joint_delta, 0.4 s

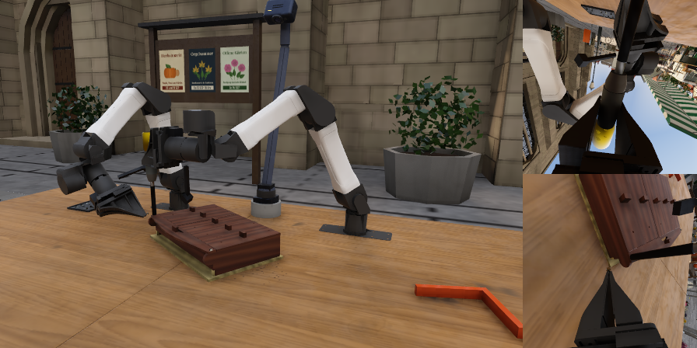R joints -18 13 121 57 45 11, 309 -250 58, 10 72 -69, 52 56 65, 2. L joints 48 27 96 -33 36 0, 325 -204 209, -21 -98 -1, 98 -21 -1, 29. Camera 1119 433 368, -91 -37 -19, -38 93 1

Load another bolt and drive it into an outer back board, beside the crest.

R500500500500500500498 L501494503497507500495
